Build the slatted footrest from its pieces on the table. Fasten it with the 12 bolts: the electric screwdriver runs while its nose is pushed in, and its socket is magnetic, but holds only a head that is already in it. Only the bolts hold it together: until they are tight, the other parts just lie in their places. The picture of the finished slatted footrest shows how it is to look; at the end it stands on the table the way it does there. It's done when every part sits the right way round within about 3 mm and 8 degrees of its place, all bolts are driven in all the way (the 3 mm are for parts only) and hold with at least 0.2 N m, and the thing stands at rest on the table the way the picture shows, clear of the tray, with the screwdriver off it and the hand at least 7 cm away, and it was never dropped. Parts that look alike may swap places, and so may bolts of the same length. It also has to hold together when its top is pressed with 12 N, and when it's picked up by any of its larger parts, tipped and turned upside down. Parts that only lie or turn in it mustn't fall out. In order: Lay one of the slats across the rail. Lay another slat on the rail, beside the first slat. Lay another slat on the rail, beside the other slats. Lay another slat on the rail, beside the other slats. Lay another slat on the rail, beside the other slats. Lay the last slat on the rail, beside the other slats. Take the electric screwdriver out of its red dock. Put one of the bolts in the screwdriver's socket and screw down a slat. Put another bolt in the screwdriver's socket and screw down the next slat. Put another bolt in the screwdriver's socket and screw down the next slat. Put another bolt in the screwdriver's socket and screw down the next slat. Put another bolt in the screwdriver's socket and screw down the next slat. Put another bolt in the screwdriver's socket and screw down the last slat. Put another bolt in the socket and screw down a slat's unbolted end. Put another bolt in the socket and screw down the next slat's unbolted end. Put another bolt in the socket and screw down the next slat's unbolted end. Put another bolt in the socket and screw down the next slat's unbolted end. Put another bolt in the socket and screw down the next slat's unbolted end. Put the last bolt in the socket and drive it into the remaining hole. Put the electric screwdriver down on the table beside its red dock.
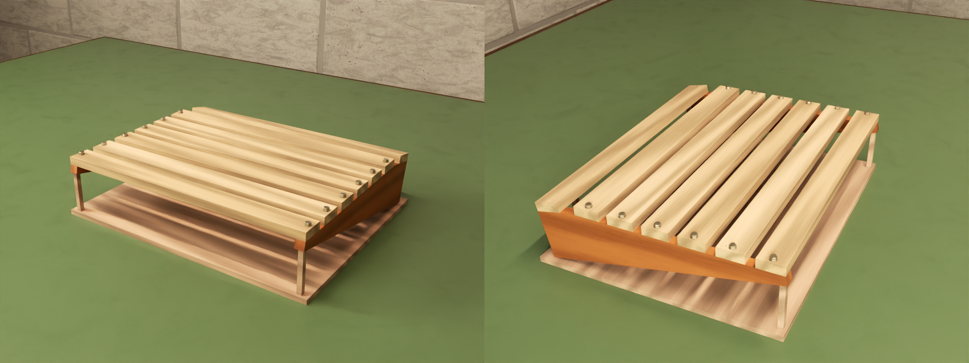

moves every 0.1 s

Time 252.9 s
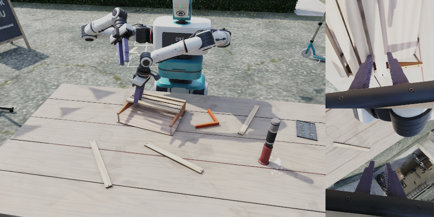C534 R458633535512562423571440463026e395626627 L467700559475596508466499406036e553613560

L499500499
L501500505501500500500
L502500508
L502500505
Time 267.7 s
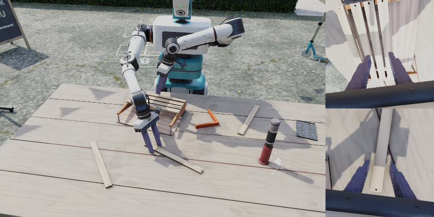C534 R496719483529594481444501417050e458649569 L499681554475596509466500406044e586598557

R500501500500500500500
hold
hold
hold
hold
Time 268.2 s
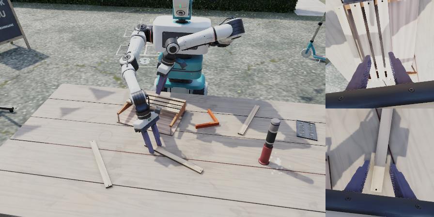C534 R496719483529594481444501417050e458649569 L499681554475596509466500406044e586598556

hold
R500501500500500500465
hold
hold
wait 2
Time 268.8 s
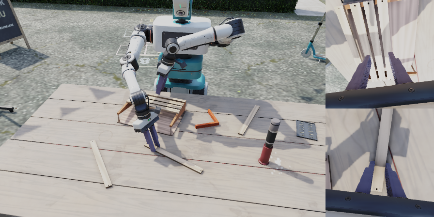C534 R496719483529594481444501417026e458649569 L499681554475596509466500406044e586598556

hold
hold
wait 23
R500500500 L500500499500501501504
R500496500 L500497498499504504500
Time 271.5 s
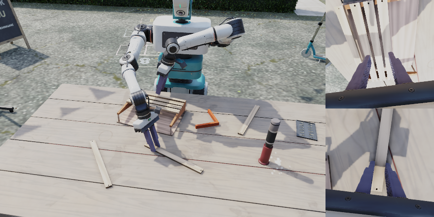C534 R496719483529594481444501417025e458649569 L499681554475596509465500406044e586598556

R500489500 L500494496498507508500
R500477501500500499500 L500491492496513513500
R500468505501500497500 L500488489494518518500
R498462512503500493500 L501485488492519521500
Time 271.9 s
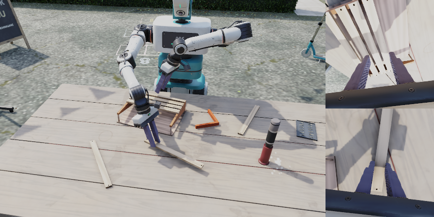C534 R496711484531593481444502417025e453646569 L499677551459591510450486415048e598603555

R498460520505500488500 L502484488491519522500
R497460528507500483500 L501484488490519522500
R496462533509500480500 L501484488489518522500
R495464537510500478500 L502483487487517522500
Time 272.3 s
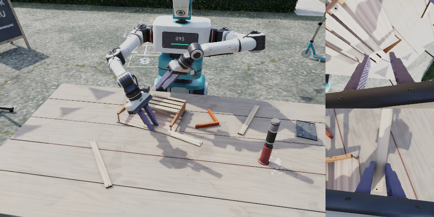C534 R494695493547587488445518418025e438645575 L500671546437577512438460433048e615615555

R495465539510500477500 L503482487485515523500
R494467541510501476500 L503481485483511523500
R493469542511501475500 L504481484481508522500
R493471544512500474500 L504481484479505521500
